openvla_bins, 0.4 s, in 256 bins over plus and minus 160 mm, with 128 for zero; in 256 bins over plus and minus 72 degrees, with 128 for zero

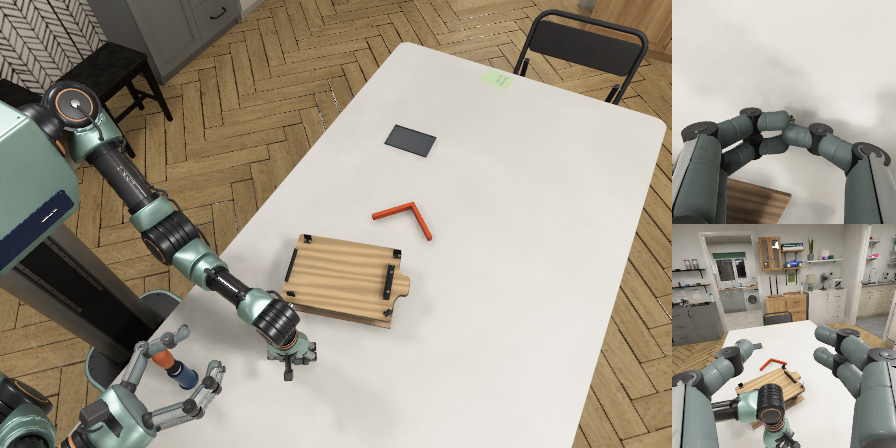R -188 175 594, 69 -62 38, 73 56 -40, 56, tips 0 -37 146, 12 36 147, -12 36 147. L -96 322 1060, 8 55 83, -100 9 4, 0, tips 0 7 128, 12 -3 130, -12 -3 130. Base. Camera 1088, -5 -56 -83

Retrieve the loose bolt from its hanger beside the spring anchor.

128 127 127 128 128 128 114 128 128 128 128 128 128 128 128 128 129 127 127 128 128 128 1 128 128 128 128 128 128 128 128 128 128 128 128
